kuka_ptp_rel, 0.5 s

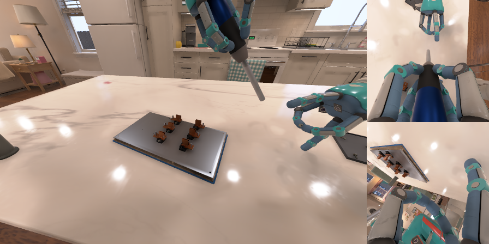R joints 23 42 -10 96 98 -94 -158, 406 -235 97, -16 78 -61, -99 -16 5, 0, tips 0 -6 110, 76 0 122, 0 5 110, -76 0 122. L joints 82 28 -55 87 -79 72 -57, 447 -63 261, -13 -60 -79, -58 -60 55, 23, tips 0 19 122, 17 0 122, 0 -17 122, -19 0 122. Torso joints 411. Base. Camera 166 7 262, 83 7 -56, 8 -100 0

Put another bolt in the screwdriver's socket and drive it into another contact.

R: PTP_REL {A1 -0.22, A2 -3.23, A3 -1.76, A4 5.23, A5 -1.28, A6 2.66, A7 2.30}
L: PTP_REL {A1 -0.06, A2 0.01, A3 -0.07, A4 0.39, A5 -0.15, A6 -0.15, A7 0.33}
L: GRIP(9.0)
